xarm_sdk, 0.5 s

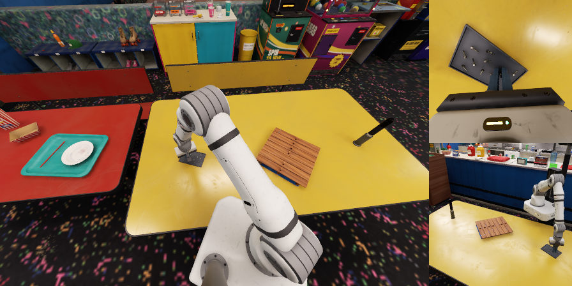R 330 494 17, 6 7 -100, -75 66 0, 6. Base. Head 22 55. Camera -9 178 785, 53 22 -82, 38 -92 0
arm.set_servo_cartesian([330.4, 494.4, 17.5, 179.9, 5.0, -131.3])
arm.set_gripper_position(47)
base.move(0.0, 0.0, 0.0)
head.move(22.4, 54.9)

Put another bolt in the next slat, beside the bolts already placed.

arm.set_servo_cartesian([360.8, 456.9, 58.2, 185.4, 2.0, -125.7])
arm.set_gripper_position(0)
head.move(22.3, 54.9)
